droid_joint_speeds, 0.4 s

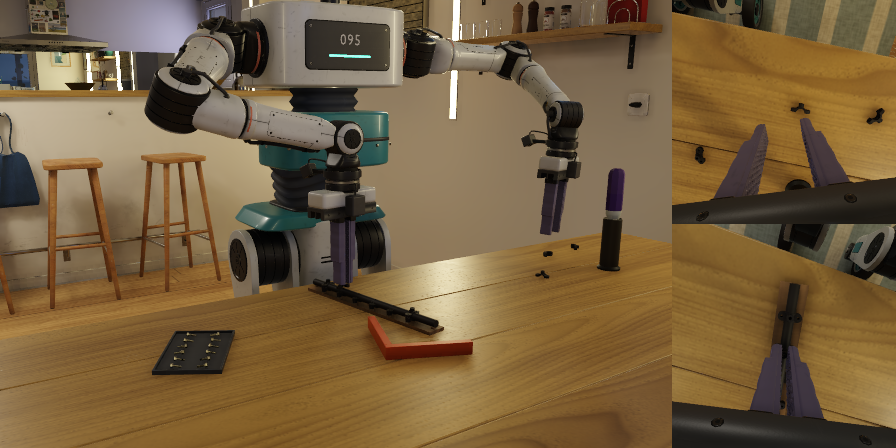R joints 68 36 -103 122 -119 79 -99, 305 -114 44, 1 0 -100, -18 98 0, 7. L joints 71 91 -98 112 -97 65 -139, 308 450 74, -4 -5 -100, -34 94 -4, 41. Torso joints 407. Base. Camera 1261 -707 379, -84 51 -20, 52 86 0

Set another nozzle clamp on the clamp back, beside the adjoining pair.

[0.00, 0.00, 0.00, 0.00, 0.00, 0.00, 0.00, 1.00, -0.16, -0.01, -0.10, -0.08, -0.20, -0.29, -0.57, 0.68, 0.000, 0.000, 0.000, 0.000]
